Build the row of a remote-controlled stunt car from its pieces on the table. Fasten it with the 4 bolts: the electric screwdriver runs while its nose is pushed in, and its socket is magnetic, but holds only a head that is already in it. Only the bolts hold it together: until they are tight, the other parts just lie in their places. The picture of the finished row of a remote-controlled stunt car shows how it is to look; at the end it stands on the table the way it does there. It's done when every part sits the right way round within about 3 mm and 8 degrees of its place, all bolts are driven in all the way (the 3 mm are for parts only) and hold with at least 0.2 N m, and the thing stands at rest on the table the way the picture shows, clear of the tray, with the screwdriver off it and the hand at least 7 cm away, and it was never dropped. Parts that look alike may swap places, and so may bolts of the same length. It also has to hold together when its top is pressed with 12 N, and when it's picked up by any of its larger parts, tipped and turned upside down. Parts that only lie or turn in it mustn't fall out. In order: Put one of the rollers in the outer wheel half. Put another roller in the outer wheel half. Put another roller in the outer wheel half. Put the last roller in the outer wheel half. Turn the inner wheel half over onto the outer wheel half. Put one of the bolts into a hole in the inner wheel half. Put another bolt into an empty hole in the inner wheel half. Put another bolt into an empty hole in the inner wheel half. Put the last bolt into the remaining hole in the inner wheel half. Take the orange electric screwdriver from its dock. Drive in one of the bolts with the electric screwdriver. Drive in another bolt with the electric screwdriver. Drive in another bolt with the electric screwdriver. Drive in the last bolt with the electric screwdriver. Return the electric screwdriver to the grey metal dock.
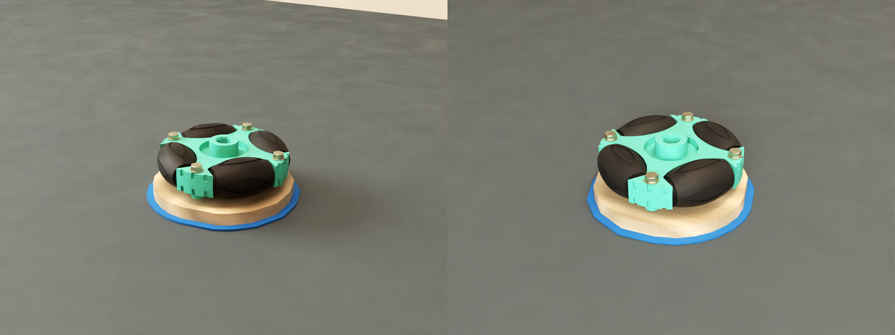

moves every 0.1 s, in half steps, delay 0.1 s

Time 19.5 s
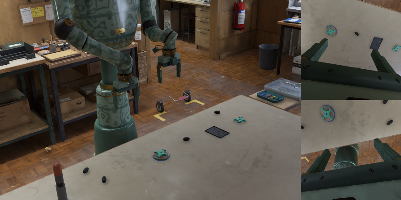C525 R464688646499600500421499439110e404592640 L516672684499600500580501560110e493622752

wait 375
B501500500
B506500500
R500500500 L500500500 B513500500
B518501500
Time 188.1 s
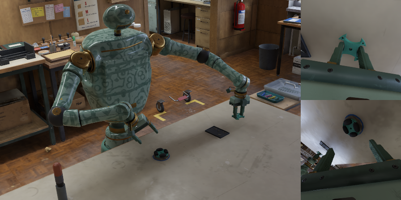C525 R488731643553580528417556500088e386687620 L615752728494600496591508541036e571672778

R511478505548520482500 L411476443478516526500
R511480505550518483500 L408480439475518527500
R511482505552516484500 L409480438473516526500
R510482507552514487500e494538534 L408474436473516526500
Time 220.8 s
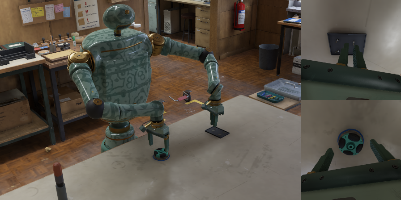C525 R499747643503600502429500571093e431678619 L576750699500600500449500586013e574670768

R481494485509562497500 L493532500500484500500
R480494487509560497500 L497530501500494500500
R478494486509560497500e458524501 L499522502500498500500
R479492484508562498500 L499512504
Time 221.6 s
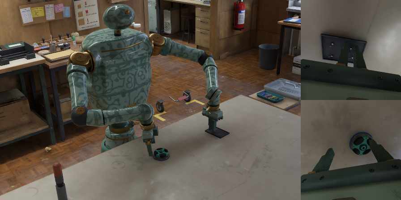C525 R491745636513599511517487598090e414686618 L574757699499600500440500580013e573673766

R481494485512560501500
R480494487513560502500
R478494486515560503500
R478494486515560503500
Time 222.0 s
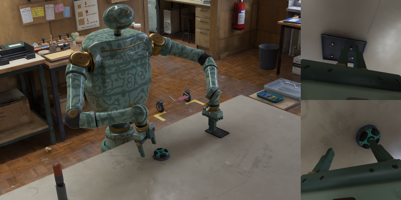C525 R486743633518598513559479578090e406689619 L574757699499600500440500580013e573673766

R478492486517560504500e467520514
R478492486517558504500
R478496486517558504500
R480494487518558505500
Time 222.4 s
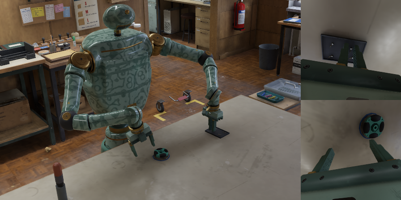C525 R482742630522596516588473540090e399693622 L574757699499600500440500580013e573673766

R480492487518558505500
R481492485518558505500
R479494484520558506500
R479494484522558507500
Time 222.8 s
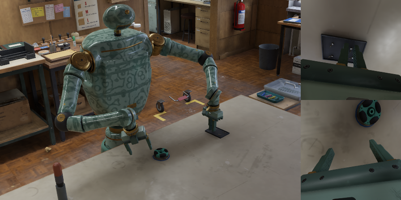C525 R477740626527594519596474493090e393696625 L574757699499600500440500580013e573673766

R479494484522558507500
R479494484522556507500
R478492486523556508500
R480492487522554510500
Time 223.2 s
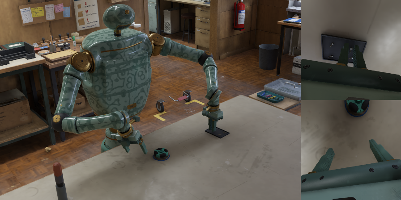C525 R473739623531592523584485448090e388698628 L574757699499600500440500580013e573673766

R484494487519546508500e492512516
R487496491516534506500
R492498494509522504500
R495498497505512503500
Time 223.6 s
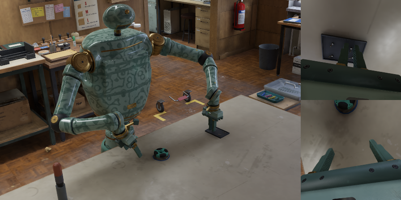C525 R470738620534591525564498423090e385700631 L574757699499600500440500580013e573673766

hold
hold
hold
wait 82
L499502502500496500500
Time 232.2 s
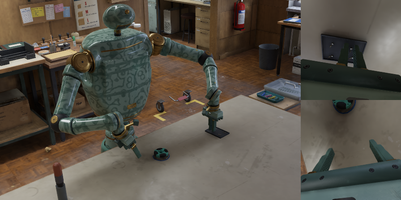C525 R469738620533591525561499421090e385701632 L574757699499600500440500580013e573673766

L499504504500492500500
L499508504500492500500
L501510503
L499508502500498500500
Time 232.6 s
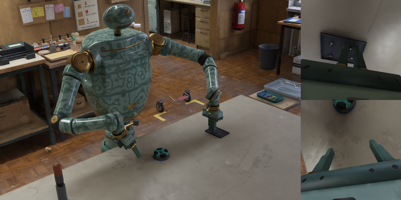C525 R469737620533591525561499421090e385701632 L574758700499600500436500577013e572674766

L497504501
hold
L500502500
hold
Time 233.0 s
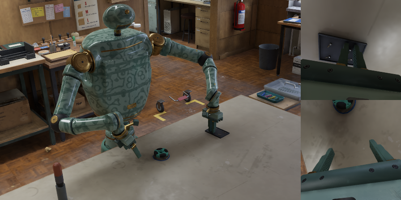C525 R469738620533591525561499421090e385701632 L574760700499600500436500577013e572674766

hold
L500500500500500500493
hold
hold
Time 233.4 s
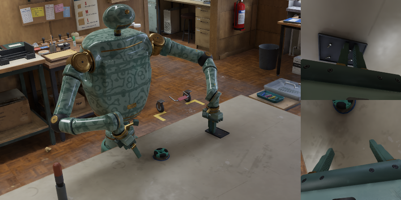C525 R469737620533591525561499421090e385701632 L574760700499600500436500577011e572674766

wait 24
L499498502
L499492502
L497484501
L492474494498500503500
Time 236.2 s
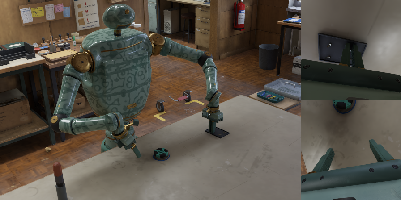C525 R469738620533591525561499421090e385701632 L574760700499600500436500577006e572674766

L484468487496502507500
L466468472492504516500
L444474454486504524500
L424482440482506531500
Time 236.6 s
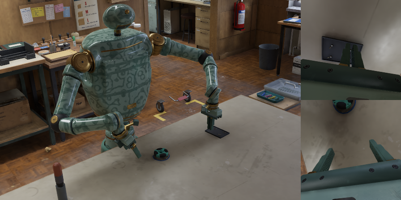C525 R469737620533591525561499421090e385701632 L570753697493600496437498578006e573672767

L412486434479508539500
L408488429478506541500
L406488425476506539500
L408488425475506538500
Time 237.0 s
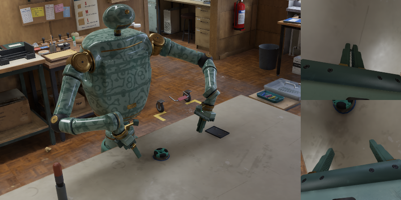C525 R469738620533591525561499421090e385701632 L549749680463591481442493581006e571679759

L410486426473506540500
L411486429473506540500
L408486429472506539500
L408486429472504539500
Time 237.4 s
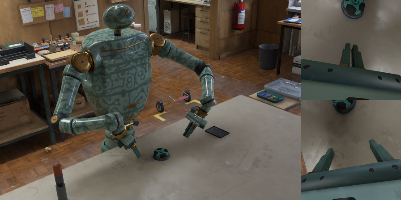C525 R469737620533591525561499421090e385701632 L532747666440573469448493585006e567686753

L409488428472502539500
L413488428473502537500
L418488429471502536500
L424494438473502533500
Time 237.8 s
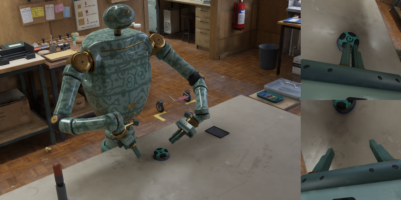C525 R469737620533591525561499421090e385701632 L512743650421545459452496588006e556698742

L433502449480500527500
L452510464485500519500
L472516481491500511500
L488516492497500505500
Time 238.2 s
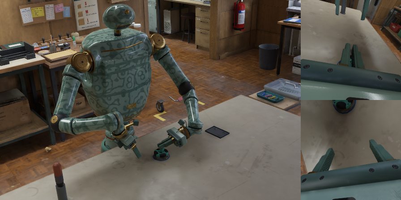C525 R469738620533591525561499421090e385701632 L499743638413521455454501589006e541707731

L498514499e480510494
L502508501
L501506503
L500504500
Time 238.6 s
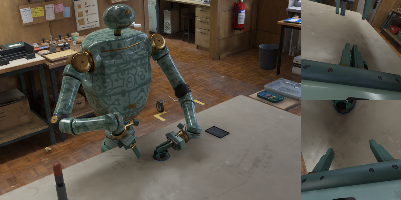C525 R469738620533591525561499421090e385701632 L497746637413518454454501589006e536709729

L499504502
L499502502
hold
hold
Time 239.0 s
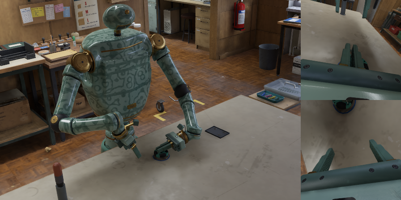C525 R469737620533591525561499421090e385701631 L497747638413518454454501589006e536709729

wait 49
L502500501
L502504501
L499504502
L497504501
L499506502
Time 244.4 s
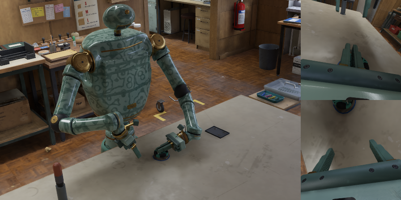C525 R469738620533591525561499421090e385701631 L497748638413518454454501589006e536709728

L500506500
L500506500
L500506500
L499504502
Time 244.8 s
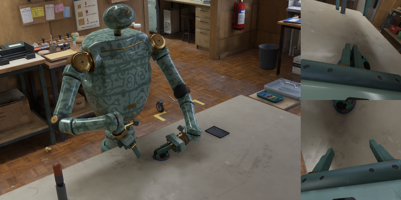C525 R469738620533591525561499421090e385701631 L497749638413518454454501589006e535709728

L499502502
hold
hold
hold
